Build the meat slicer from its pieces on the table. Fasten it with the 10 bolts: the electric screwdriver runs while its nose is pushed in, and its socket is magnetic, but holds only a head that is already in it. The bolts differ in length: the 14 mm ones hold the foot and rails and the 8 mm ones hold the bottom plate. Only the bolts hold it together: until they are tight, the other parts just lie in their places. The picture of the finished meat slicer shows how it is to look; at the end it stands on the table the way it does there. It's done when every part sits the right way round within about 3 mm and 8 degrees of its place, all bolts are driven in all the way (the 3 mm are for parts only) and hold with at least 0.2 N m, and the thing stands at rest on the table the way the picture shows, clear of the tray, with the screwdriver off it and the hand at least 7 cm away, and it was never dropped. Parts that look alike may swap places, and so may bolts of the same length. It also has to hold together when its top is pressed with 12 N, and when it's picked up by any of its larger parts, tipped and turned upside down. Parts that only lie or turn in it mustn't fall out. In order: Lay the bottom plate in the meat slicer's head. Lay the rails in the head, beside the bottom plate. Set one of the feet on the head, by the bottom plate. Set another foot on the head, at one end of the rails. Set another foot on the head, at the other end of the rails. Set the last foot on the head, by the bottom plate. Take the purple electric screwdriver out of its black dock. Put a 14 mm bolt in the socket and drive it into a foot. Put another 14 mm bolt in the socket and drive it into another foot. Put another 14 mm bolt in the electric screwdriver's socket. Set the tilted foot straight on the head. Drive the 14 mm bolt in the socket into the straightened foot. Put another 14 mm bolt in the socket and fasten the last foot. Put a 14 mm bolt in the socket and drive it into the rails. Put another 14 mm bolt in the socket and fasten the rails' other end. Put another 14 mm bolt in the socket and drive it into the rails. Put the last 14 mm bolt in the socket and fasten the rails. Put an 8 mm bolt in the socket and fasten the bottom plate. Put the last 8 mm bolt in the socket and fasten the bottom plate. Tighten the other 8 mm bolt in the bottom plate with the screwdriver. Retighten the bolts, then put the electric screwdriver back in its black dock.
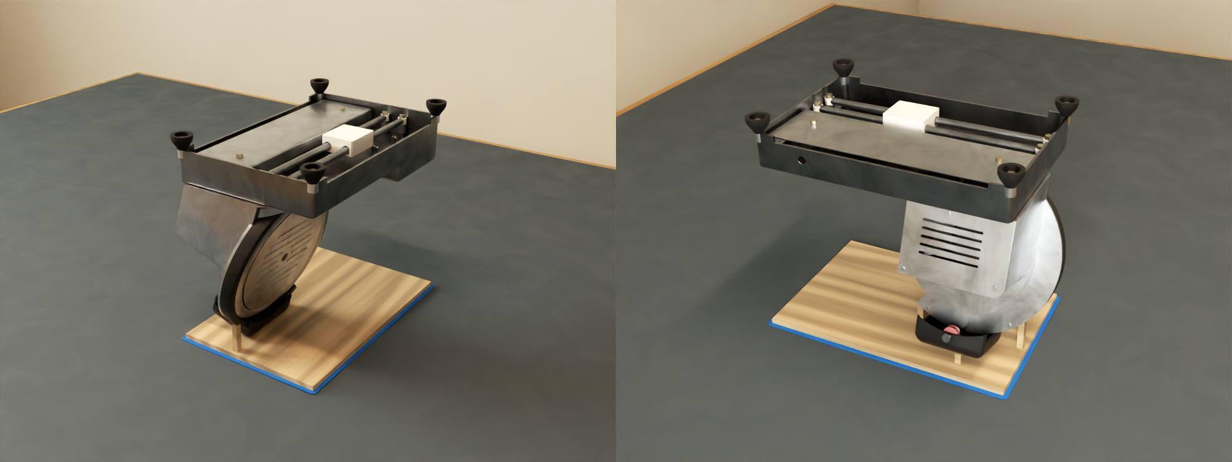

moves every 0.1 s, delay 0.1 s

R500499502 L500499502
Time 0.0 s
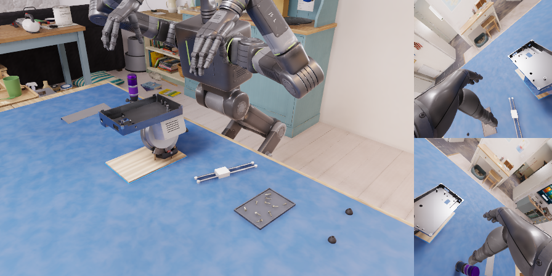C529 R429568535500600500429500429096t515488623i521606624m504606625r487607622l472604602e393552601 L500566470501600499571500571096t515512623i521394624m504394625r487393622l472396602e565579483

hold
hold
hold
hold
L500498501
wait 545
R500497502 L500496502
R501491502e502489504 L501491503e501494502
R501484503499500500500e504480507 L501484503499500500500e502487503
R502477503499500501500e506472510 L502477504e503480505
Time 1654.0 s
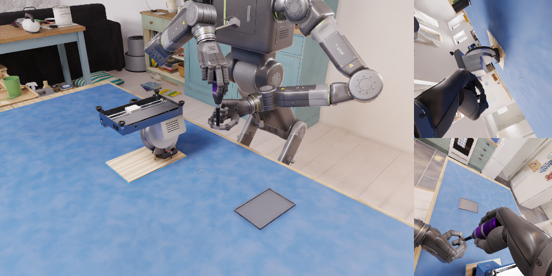C529 R506590489503600500529499404028t517526625i524569625m506569625r490543556l478542551e453581566 L506625488458519411590499457000t518459606i519446608m506456567r490459559l479459554e617590495

L501505503
L501504505
L502503505
hold
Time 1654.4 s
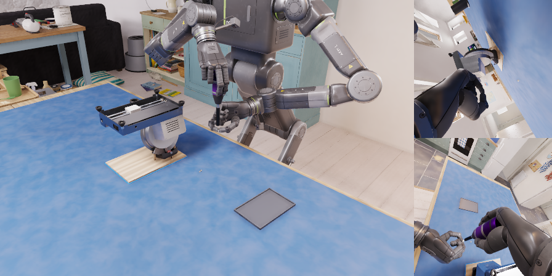C529 R506590489504600500529499404028t517526625i524569625m506569625r490543556l478542551e453581566 L506627489458519411590499457000t518459606i519446608m506456567r490459559l479459554e618591496

hold
R499498501
L499499501
Rm500485494
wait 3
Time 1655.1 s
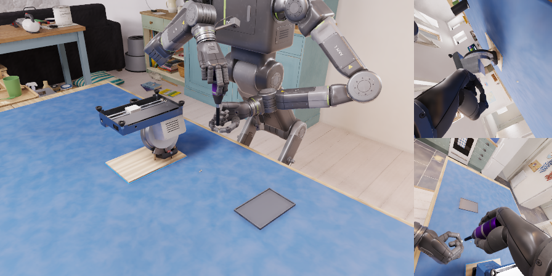C529 R506590489504600500530499404028t517526625i524569625m506569625r490543556l478542551e453581566 L507628489458520411591499458000t518459606i519446608m506456567r490459559l479459554e618591496

R499498501500499500500
R499497500500498500500e496495499
R499495499500497500500e494491498
R499494499500495500500e492488497 L499497500
R499493498500494500500e492487497 L499496500
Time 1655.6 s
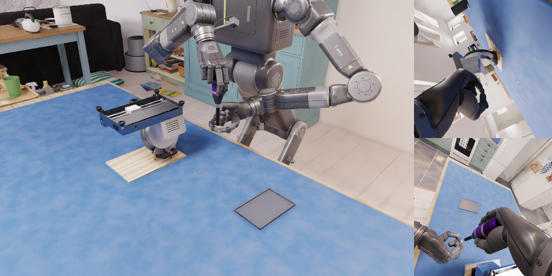C529 R506590489503600500532499405028t517526625i524569625m506569625r490543556l478542551e452579565 L507628489458520411591499457000t518459606i519446608m506456567r490459559l479459554e618592496

R498492498500493500500e493487498 L499493499
R498492498499494499500e493487498 L498491499500500501500
R498494499500495499500 L498490498
R499496499500497500500e495490498 L498492499
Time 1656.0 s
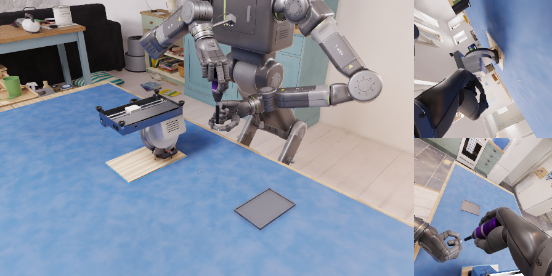C529 R505588488504600500540499408028t517526625i524569625m506569625r490543556l478542551e449574564 L506625489458519411591500458000t518459606i519446608m506456567r490459559l479459554e618591496

R500496500 L499493499
L499495499
hold
hold
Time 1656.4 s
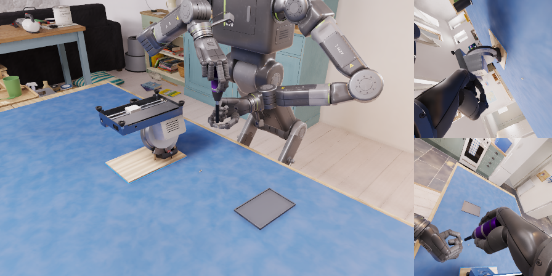C529 R505587487504600500542499409028t517526625i524569625m506569625r490543556l478542551e448572564 L506623488458519411591500458000t518459606i519446608m506456567r490459559l479459554e618590495

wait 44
R500499503
R501500504
R501501505
R500501505
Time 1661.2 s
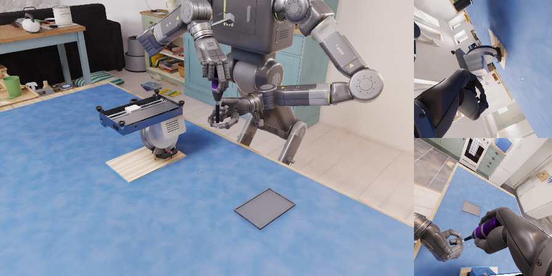C529 R505587488504600500542499409028t517526625i524569625m506569625r490543556l478542551e448572564 L506623488458519411591500458000t518459606i519446608m506456567r490459559l479459554e618590494

R500502504 L500498501
R500502503
R500502502
R500501502
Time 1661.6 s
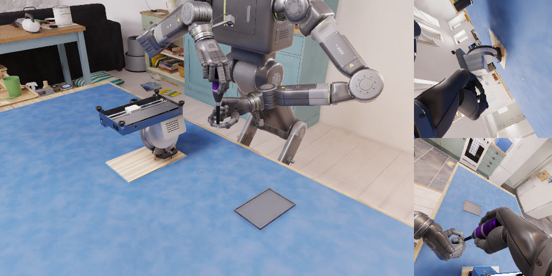C529 R506589489504600500542499409028t517526625i524569625m506569625r490543556l478542551e447573565 L506623488458519411591500458000t518459606i519446608m506456567r490459559l479459554e618590494

R500501501
R501500500
hold
R501498502
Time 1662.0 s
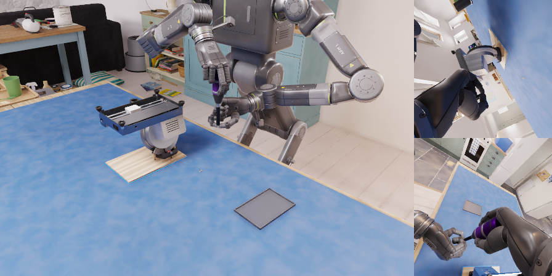C529 R506590489504600500542499409028t517526625i524569625m506569625r490543556l478542551e447574566 L506623488458519411591500458000t518459606i519446608m506456567r490459559l479459554e618590494

R499498504
R498499504500499500500
R497499502500494500500
R497499500500488500500
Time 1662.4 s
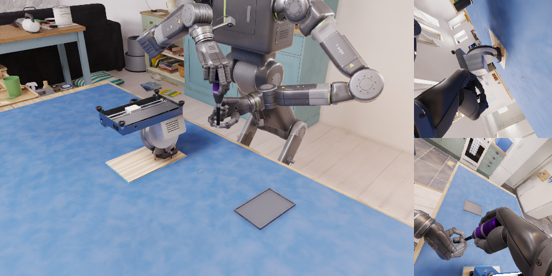C529 R506590490503600500543499410028t517526625i524569625m506569625r490543556l478542551e447574566 L506623488458519411591500458000t518459606i519446608m506456567r490459559l479459554e618590494

R497498499500484500500 Li501503498
R498498498500483500500
R500498498500483500500
R501499499500484500500
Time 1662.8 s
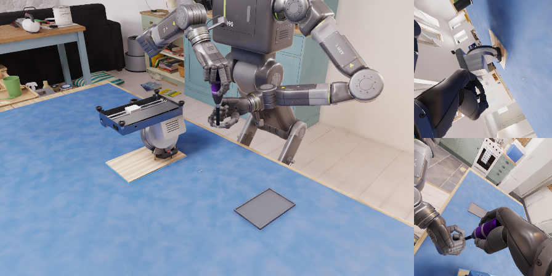C529 R505590489503600501559499419028t517526625i524569625m506569625r490543556l478542551e447573566 L506623488458519411591500458000t518459606i519446608m506456567r490459559l479459554e618590494

R502498500500484500500
R503498502500484500500
R502498503499483500500
R500498504499484500500
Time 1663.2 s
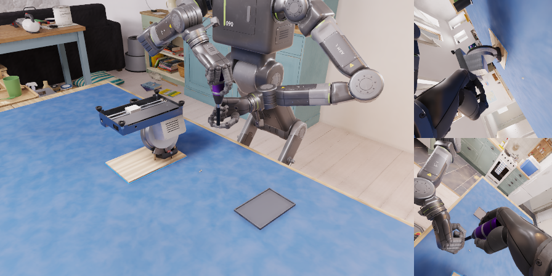C529 R506590489503600502576499435028t517527625i524569625m506569625r490543556l478542551e448571563 L506623488458519411591500458000t518459606i519446607m506456567r490459559l479459554e618590494

R498498503500494500500
R497498503500506500500
R497498502500513500500
R497499501500514500500
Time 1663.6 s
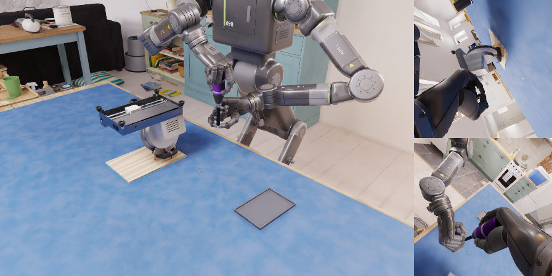C529 R506590490503600502581499442028t517526625i524569625m506569625r490543556l478542551e449571563 L506623488458519411591500458000t518459606i519446607m506456567r490459559l479459554e618590494

R498499499500514500500
R500498498500514500500
R501498499500514500500
R502498500500513500500
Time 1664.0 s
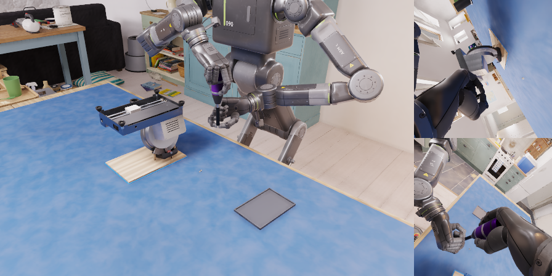C529 R505590489503600501569499427028t517526625i524569625m506569625r490543556l478542551e447572565 L506623488458519411591500458000t518459606i519446607m506456567r490459559l479459554e618590494

R502498501500513500500 Li500502499
R503498503500514500500
R501498504499514500500
R500498505499514500500
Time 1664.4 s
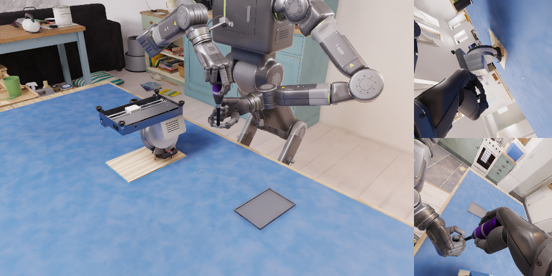C529 R506590489503600502554499416028t517527625i524569625m506569625r490543556l478542551e447573565 L506623488458519411591500458000t518459606i519446607m506456567r490458559l479459554e618590494

R498499504500514500500
R497499502500513500500
R496499500500513500500
R497498499500514500500
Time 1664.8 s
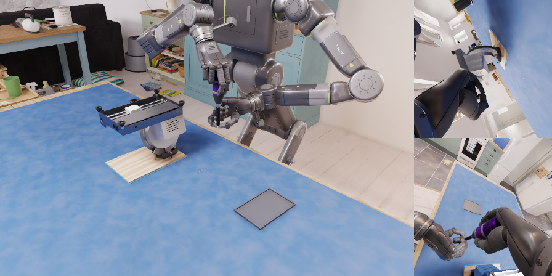C529 R506590490503600500537499407028t517526625i524569625m506569625r490543556l478542551e447574566 L506623488458519411591500457000t518459606i519446607m506456567r490459559l479459554e618590494

R499498499500514500500
R501498499500514500500
R502499500500514500500
R502498501500513501500
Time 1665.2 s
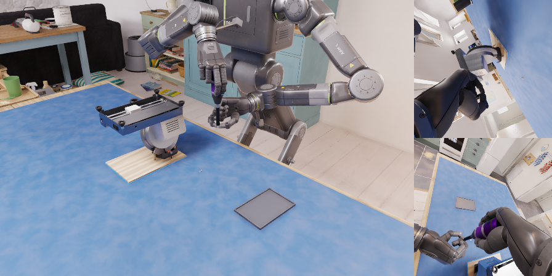C529 R505590489504600500518499402028t517527625i524569625m506569625r490543556l478542551e449575565 L506623488458519411591500458000t518459606i519446608m506456567r490459559l479459554e618590494

R501498502500513501500
R500498501500514500500
R500499501499514500500
R501499502499512500500
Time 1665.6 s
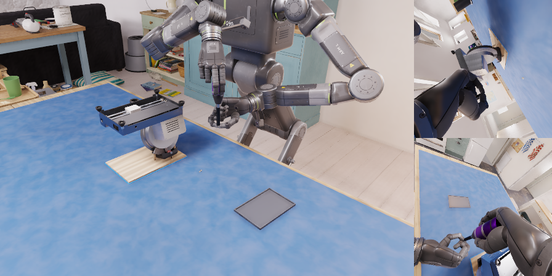C529 R506590489503600500499500400028t517527625i524569625m506569625r490543556l478542551e451575563 L506623488458519411591500458000t518459606i519447607m506456567r490459559l479459554e618590494

R500498503500503500500
R499498502500493500500
R498498501500486500500
R497499501500484500500
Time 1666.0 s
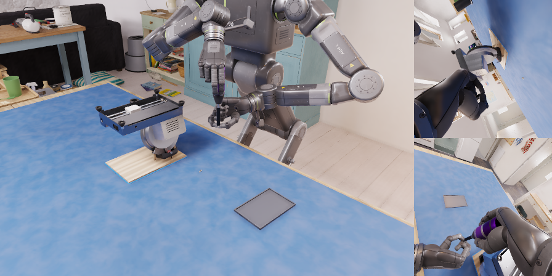C529 R506590490503600499494499400028t517527625i524569625m506569625r490543556l478542551e452575563 L506623488458519411591500458000t518459606i519447607m506456567r490459559l479459554e618590494

R498499501500484500500 L499499501
R499498500500484500500
R499498500500484500500i498485496
R500498500499485500500
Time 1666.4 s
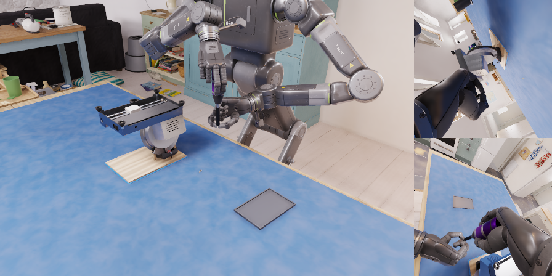C529 R506590490503600500516500401028t517526625i524569625m506569625r490543556l478542551e449575565 L506623488458519411591500458000t518459606i519447607m506456567r490459559l479459554e618590495

R500499501499490500500
Rt503533487
hold
hold
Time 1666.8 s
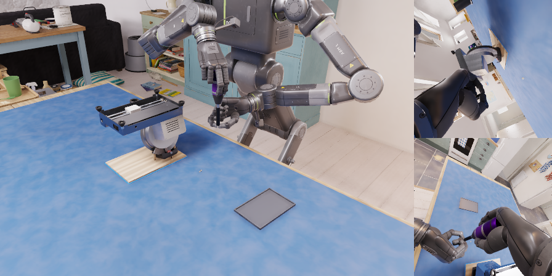C529 R506590489503600500530499405028t517527625i524570625m506569625r490543556l478542551e448575565 L506623488458519411591500458000t518459606i519447608m506456567r490459559l479459554e618590494

hold
hold
hold
Re526529500
hold
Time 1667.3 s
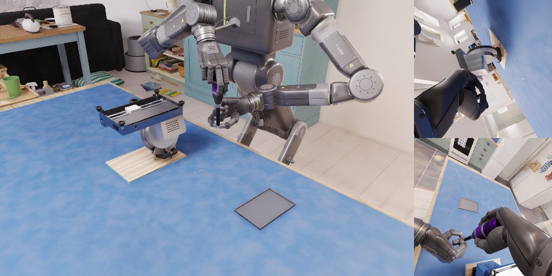C529 R505590489503600500530499405028t517527625i524570625m506569625r490543556l478542551e448575565 L506623488458519411591500458000t518459606i519447608m506456567r490459559l479459554e618590494

hold
hold
hold
L499500501
L499502501
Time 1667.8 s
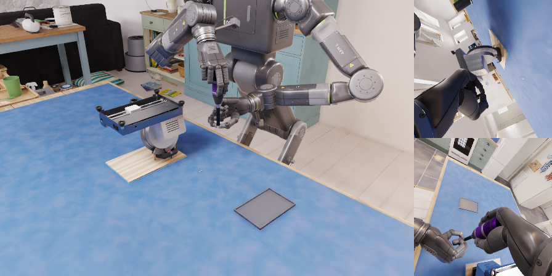C529 R506590489503600500530499405028t517527625i524570625m506569625r490543556l478542551e455582566 L506623488458519411591500458000t518459606i519447607m506456567r490459559l479459554e618590495

L500503501
L500504501t501498499
L500505501
L500506501
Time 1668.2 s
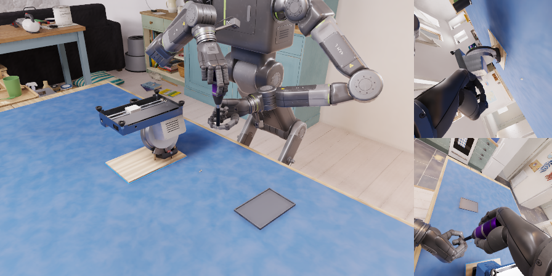C529 R506591489503600500530499404028t517527625i524570625m506569625r490543556l478542551e455582566 L506624488458519411591500458000t518459606i519447607m506456567r490459559l479459554e618590495

Rm499484493 L500506502t500498499
L501506504
L500498501
L499496499
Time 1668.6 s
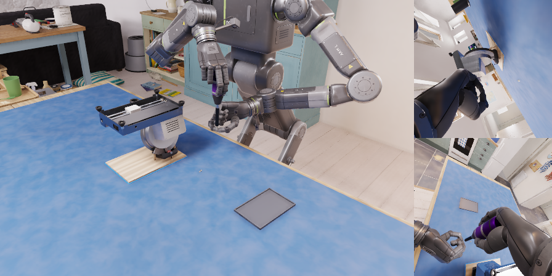C529 R506591489503600500530499404028t517527625i524570625m506569625r490543556l478542551e455582566 L506627488458519411591500457000t518458605i519447607m506456567r490459559l479459554e618591496

hold
hold
hold
hold
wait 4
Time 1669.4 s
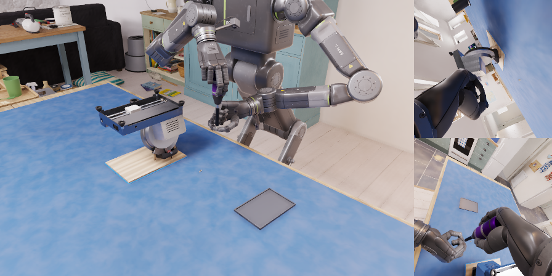C529 R506591489503600500530499405028t517527625i524570625m506569625r490543556l478542551e455582566 L506626488458519411591500458000t518458605i519447607m506456567r490459559l479459554e618591496

L500501502
Rt502533487 L501503504
L502504505
L501503505
hold
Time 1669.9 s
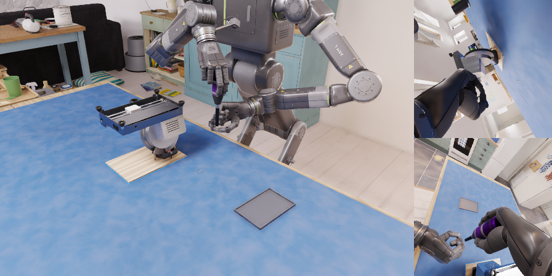C529 R506591489503600500530499405028t517527625i524570625m506569625r490543556l478542551e455582566 L507627489458519411591500458000t518458605i519447607m506456567r490459559l479459554e618591496

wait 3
Ri498484495
hold
hold
L500499501
hold
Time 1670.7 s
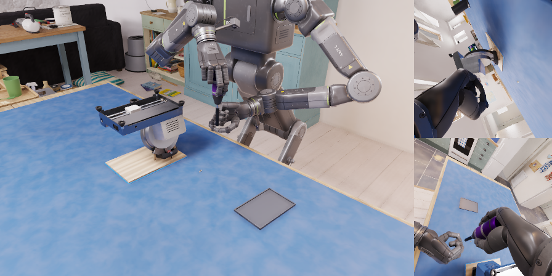C529 R506591489503600500530499405028t517527625i524569625m506569625r490543556l478542551e455582566 L507628489458519411591500458000t518458605i519447607m506456567r490459559l479459554e618592497

hold
hold
hold
hold
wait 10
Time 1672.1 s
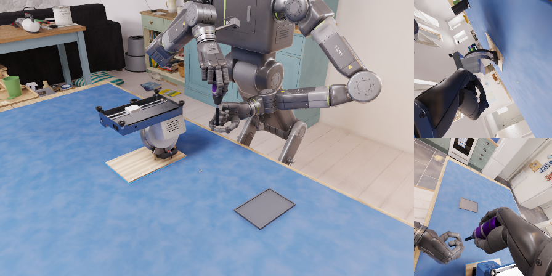C529 R506591489503600500530499405028t517527625i524569625m506569625r490543556l478542551e455582566 L507628489458519411591500458000t518458605i519447607m506456567r490459559l479459554e618592497

hold
hold
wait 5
Rt501533487
hold
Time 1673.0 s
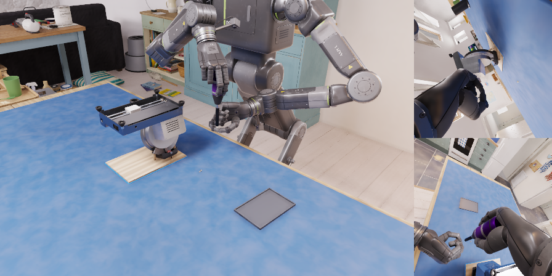C529 R506591489503600500530499405028t517527625i524569625m506569625r490543556l478542551e455582566 L507628489458519411591500458000t518458605i519447607m506456567r490459559l479459554e618592497

hold
Rt503533487
hold
hold
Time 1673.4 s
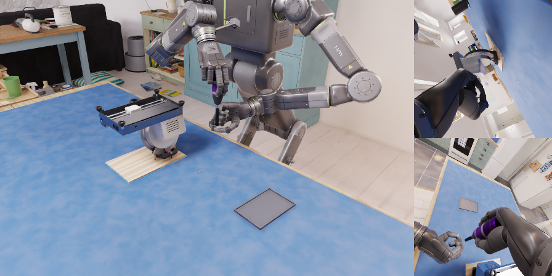C529 R506591489503600500530499405027t516527625i524569625m506569625r490543556l478542551e455582566 L507628489458519411591500458000t518458605i519447607m506456567r490459559l479459554e618592497

hold
hold
hold
hold
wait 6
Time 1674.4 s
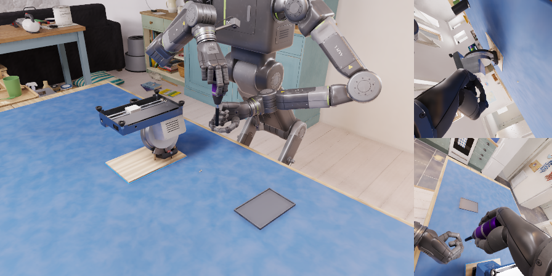C529 R506591489503600500530499405027t516527625i524569625m506569625r490543556l478542551e455582566 L507628489458519411591500458000t518458605i519447607m506456567r490459559l479459554e618592497

hold
R499497501 L500499501
R498495502499500500500t504533487e496496500 L502499502501499500500t500502500i500499500m500500502r500500502l500501501
R496492503497500499500i497484495e490493503 L505501501503497500500t499506501i499495500m500501504r500502503l500500503
R491489505494499498500e482494509 L509504497506493501500t499508501i499493501m500502504r501503504l500501505
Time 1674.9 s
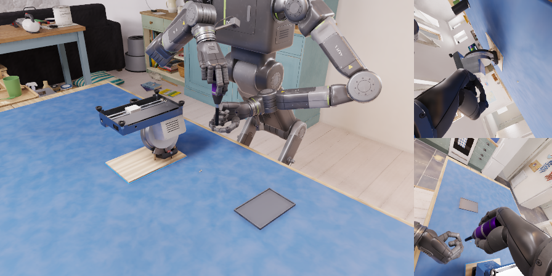C529 R505590489503600500530499404027t516527625i524569625m506569625r490543556l478542551e454582566 L507628489459520411591500458000t518459605i519447607m506456568r490459560l478459554e618592497

R485486507490499497500 L515509491511488501500i499494501m500501504r500502503
R478485510485498495500t502533487 L521514481517483502500r500500502
R475485512482497493500m501485494 L524516472521479502500
R472485511481496492500 L525516463524477502500m500499501r500499501
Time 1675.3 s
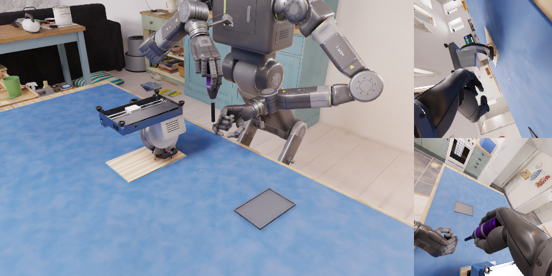C529 R500586491507599487531485406028t517527625i523570625m505569624r490543556l478542551e447582572 L513632486472532410596507472002t517466606i518440608m507458573r490461564l478460559e620591498

R473485509483496492500 L523513456525477501500m500499501r500499501
R475483506487495492500 L521508450525478500500r500499501e502475479
R478481504492494492500 L519501445526480500500
R480479501498493494500 L517494442525482499500r500500501
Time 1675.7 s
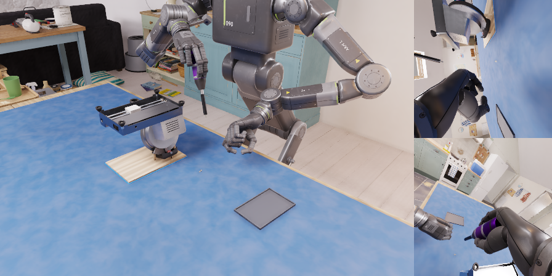C529 R490580494519592465533460414028t517526625i523569625m506569625r490543556l478542551e440589587 L524639469497561421599512506003t517467606i518440608m507457574r490460565l478460559e622585494

R481480500503493496500 L514491441525484499500
R481479501508494499500 L512488441525486500500
R479480503512495503500i498485496 L512488443525487503500
R475482506514497507500 L515491443526487506500
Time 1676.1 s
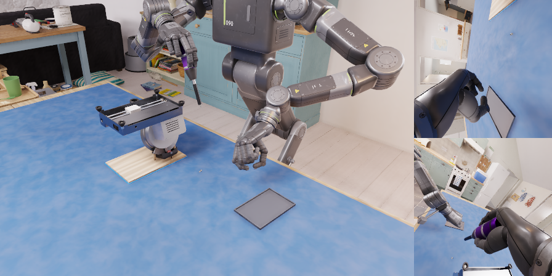C529 R483572494528591469538460417028t517526625i523569625m506569625r490543556l478542551e436583587 L531637447513584447595505532003t517467606i518440608m507457574r490460566l478460559e621571484

R472485509516499510500 L517495445526487509500
R469491511516501512500 L518499450524487511500
R470496512514502513500t501533487 L516501458521488511500
R477503511511502511500 L513502470516491510500
